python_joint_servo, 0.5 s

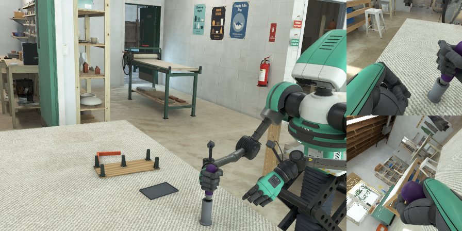R joints 43 3 -25 63 115 -38 -4, 636 84 198, -10 99 12, 99 9 8, 0, tips 35 63 103, 20 35 71, 6 36 68, -9 33 62, -22 32 59. L joints 81 60 -90 119 27 -54 124, 561 124 135, 32 -55 -77, -87 -50 0, 0, tips 21 -44 81, 17 -48 125, 6 -43 74, -10 -40 66, -22 -39 60. Torso joints 226. Base. Camera 1304 877 686, -48 -84 -25, -87 49 5
right.servo_j([0.755, 0.054, -0.438, 1.097, 2.000, -0.656, -0.066])
right.gripper.move(0.000)
right.move_thumb(0.035, 0.063, 0.103)
right.move_index(0.020, 0.035, 0.071)
right.move_middle(0.006, 0.036, 0.068)
right.move_ring(-0.009, 0.033, 0.062)
right.move_little(-0.022, 0.032, 0.059)
left.servo_j([1.416, 1.040, -1.562, 2.076, 0.467, -0.937, 2.168])
left.gripper.move(0.000)
left.move_thumb(0.021, -0.044, 0.081)
left.move_index(0.017, -0.048, 0.125)
left.move_middle(0.006, -0.043, 0.074)
left.move_ring(-0.010, -0.040, 0.066)
left.move_little(-0.022, -0.039, 0.060)
torso.move(0.226)
base.move(0.000, 0.000, 0.000)

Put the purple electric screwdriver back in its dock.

right.servo_j([0.753, 0.051, -0.434, 1.082, 1.999, -0.664, -0.086])
right.move_thumb(0.034, 0.065, 0.102)
right.move_index(0.021, 0.045, 0.056)
right.move_middle(0.007, 0.045, 0.057)
right.move_ring(-0.011, 0.044, 0.055)
right.move_little(-0.022, 0.040, 0.049)
left.servo_j([1.417, 1.039, -1.562, 2.075, 0.469, -0.938, 2.167])
left.move_index(0.017, -0.049, 0.124)
